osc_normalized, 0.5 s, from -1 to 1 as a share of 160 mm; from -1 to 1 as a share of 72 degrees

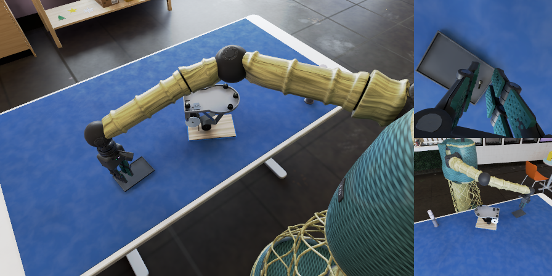R 891 52 78, -14 2 -99, 12 99 0, 22. Base. Camera 395 410 981, 23 -57 -79, -92 -38 0

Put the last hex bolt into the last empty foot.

[0.005, 0.014, -0.228, 0.001, 0.003, 0.039, 0.60, 0.000, 0.000, 0.000]
